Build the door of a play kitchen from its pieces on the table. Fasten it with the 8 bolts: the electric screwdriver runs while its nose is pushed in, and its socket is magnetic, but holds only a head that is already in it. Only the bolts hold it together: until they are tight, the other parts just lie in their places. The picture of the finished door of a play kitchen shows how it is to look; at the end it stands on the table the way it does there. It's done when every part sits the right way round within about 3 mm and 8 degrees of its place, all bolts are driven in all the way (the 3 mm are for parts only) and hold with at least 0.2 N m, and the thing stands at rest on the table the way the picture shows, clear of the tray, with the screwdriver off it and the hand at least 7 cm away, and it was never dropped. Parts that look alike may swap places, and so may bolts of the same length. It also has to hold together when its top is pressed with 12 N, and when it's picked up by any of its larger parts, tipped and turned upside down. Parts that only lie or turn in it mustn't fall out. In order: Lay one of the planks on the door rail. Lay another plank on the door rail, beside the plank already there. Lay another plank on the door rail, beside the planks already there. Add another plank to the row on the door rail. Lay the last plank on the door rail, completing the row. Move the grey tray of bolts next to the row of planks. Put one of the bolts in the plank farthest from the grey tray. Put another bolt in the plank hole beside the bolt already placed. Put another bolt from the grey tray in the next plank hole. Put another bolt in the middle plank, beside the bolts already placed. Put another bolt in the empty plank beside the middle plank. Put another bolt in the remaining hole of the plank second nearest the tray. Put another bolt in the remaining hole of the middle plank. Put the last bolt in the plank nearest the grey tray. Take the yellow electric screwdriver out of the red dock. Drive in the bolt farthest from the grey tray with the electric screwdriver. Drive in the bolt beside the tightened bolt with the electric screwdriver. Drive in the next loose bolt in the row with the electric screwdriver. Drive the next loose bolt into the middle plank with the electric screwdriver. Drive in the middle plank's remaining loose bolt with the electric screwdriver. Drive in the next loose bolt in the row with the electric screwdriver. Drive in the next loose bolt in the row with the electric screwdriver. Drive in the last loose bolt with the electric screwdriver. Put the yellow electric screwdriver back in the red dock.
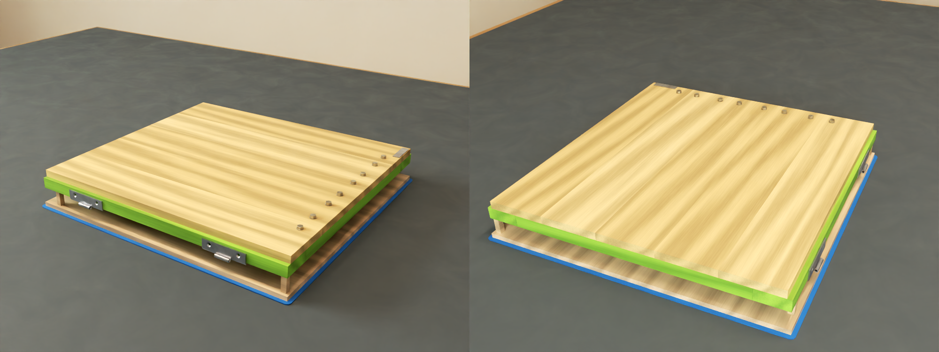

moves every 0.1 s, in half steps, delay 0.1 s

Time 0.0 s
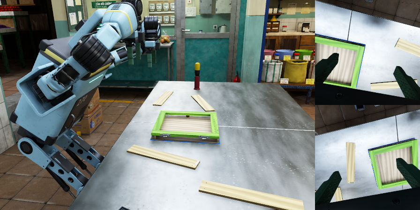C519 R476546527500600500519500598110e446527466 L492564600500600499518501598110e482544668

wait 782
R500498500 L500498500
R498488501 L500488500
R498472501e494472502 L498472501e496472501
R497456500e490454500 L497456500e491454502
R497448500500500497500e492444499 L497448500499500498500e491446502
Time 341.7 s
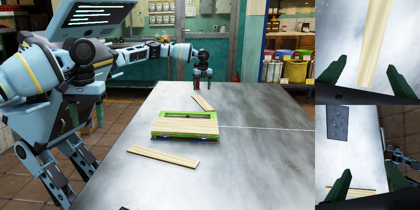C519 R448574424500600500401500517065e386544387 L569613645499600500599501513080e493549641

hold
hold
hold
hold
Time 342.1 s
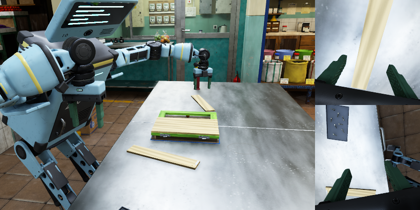C519 R448573424500600500401500517065e386544387 L569613647499600500599501517080e494549640

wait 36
L500502500500500500496
L501510502
L501524502500500500492
L501540502
L501552502
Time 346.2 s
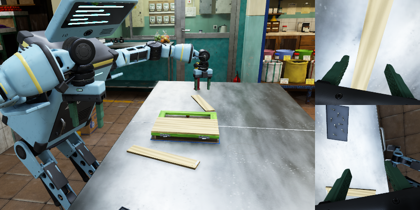C519 R448573424500600500401500517065e386544387 L569616647499600500599501517071e494550640

L503562500
L503564500502502499500
L501554502
L500542500499500498503
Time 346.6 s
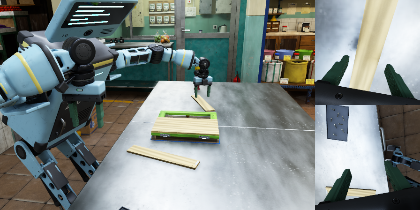C519 R448573424500600500401500517065e386544387 L570628648499600500599501516071e496555638

L502526499
L500516500500500500494
L500508500
L500506500
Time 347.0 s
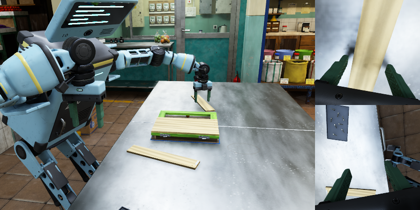C519 R448573424500600500401500517065e386544387 L570635648500600500599500516069e497557636

hold
L500502500
hold
hold
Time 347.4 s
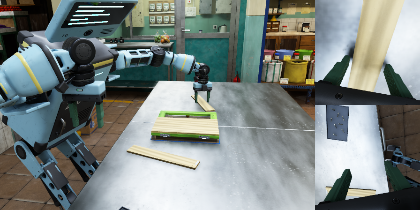C519 R448573424500600500401500517065e386544387 L570636648500600500599500516068e498558636

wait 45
L500500500500500500460
L500500500500500500460
L500500500500500500460
L501500502500500500490
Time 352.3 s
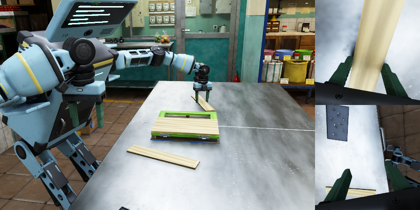C519 R448573424500600500401500517065e386544387 L570636648500600500599500516057e498558636

L501498502500500500490
L500496500500500500490
L500486500e497486502
L500474500
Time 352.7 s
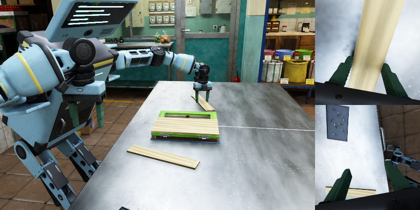C519 R448573424500600500401500517065e386544387 L570635648500600500599501516057e498558636

L499460496500502500500
L496450491500506500500
L490444477500514500500
L484442462500526500500
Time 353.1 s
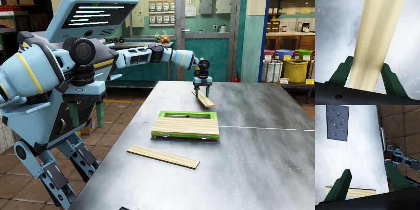C519 R448573424500600500401500517065e386544387 L569626646500600500599500513057e496553639

L477448447498536501500
L471456434497544500500
L467462427497550500500
L466468425497552500500
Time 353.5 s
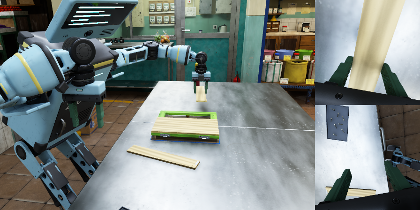C519 R448573424500600500401500517065e386544387 L564615634500600499599499483057e489550645

L468474424498552501500
L468478424498552501500e495490504
L468482424496552501500
L468488424496552501500
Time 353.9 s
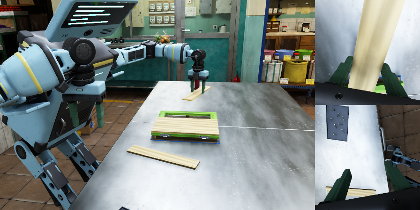C519 R448573424500600500401500517065e386544387 L557610617500600498584499446057e486549647

L469494426497550500500
L471496424496550498500
L471502424496552498500
L468506424496552498500
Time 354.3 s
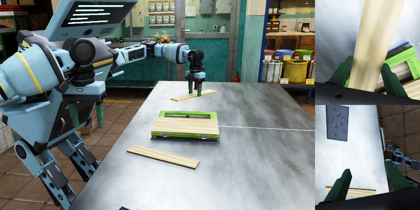C519 R448574424500600500401500517065e386544387 L551609600499600495557497418057e487548646

L468510424498550497500e515488484
L467514427498552497500
L469520426496552498500
L469528426496550498500
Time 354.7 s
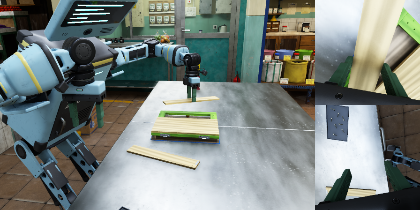C519 R448573424500600500401500517065e385543387 L544611584499600494520494402057e491547643

L472532433498544497500
L476534448498536497500
L481534462497526500500
L489532476499516498500e512498483
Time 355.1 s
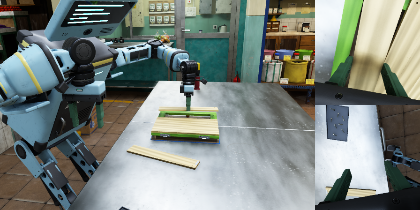C519 R448574424500600500401500517065e385543387 L538619571499600493489492401057e496547637

L496526488500508500500
L499514496
L498508501
hold
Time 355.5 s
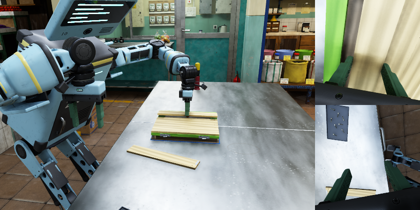C519 R448574424500600500401500517065e385543387 L537623568498600492483492402057e498547635

hold
L500500500
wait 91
L500502500499500498500
L500504497
L500506497
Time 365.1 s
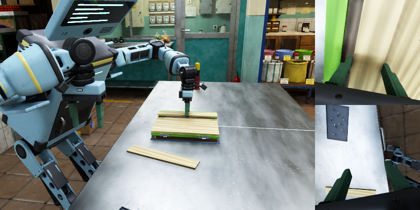C519 R448573424500600500401500517065e385543387 L537624568499600492483492402057e498547635

L500506497
L499506498
L500506500
L500506500
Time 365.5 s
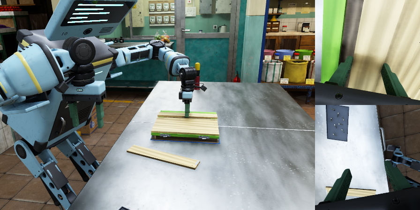C519 R448573424500600500401500517065e385543387 L537625568499600492483492402057e499548634

L502504499
L502502499
L500502500
hold
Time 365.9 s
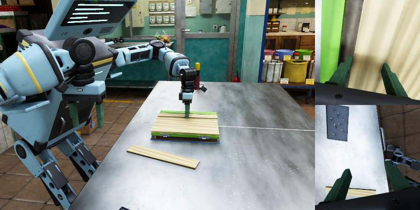C519 R448573424500600500401500517065e385543387 L537626568499600492484492402057e499548634

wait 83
L500498500
L500498500502502499500
L499496498
L500498500502502499500
L500502500
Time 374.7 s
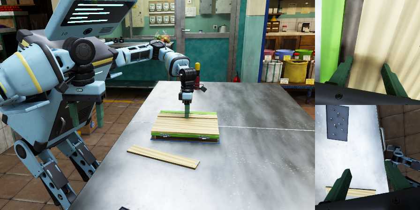C519 R448573424500600500401500517065e385543387 L537626567499600493483493402057e499548634

hold
L502502499
L502502499
hold
hold
